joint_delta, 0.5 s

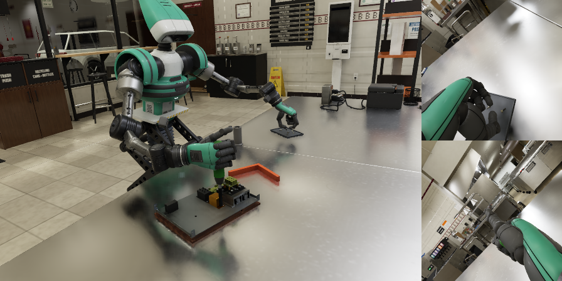R joints 35 41 6 58 128 -48 -5, 657 -447 202, 50 87 5, 86 -50 10, 0, tips 66 95 80, 22 46 77, 5 44 77, -11 42 75, -29 45 75. L joints 46 45 -44 99 28 -72 50, 589 240 30, 0 0 -100, -98 -18 0, 3, tips 17 -34 106, 18 -60 108, 6 -44 74, -10 -40 66, -21 -39 60. Torso joints 208. Base. Camera 1033 -1159 484, -51 80 -32, 85 52 -6

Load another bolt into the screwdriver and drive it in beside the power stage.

R498499500504498503502500t498501500i500500497m500501496r500500497l500500499 L500500500500500500500501t500500500i500500500m500500500l500500500 B500500500
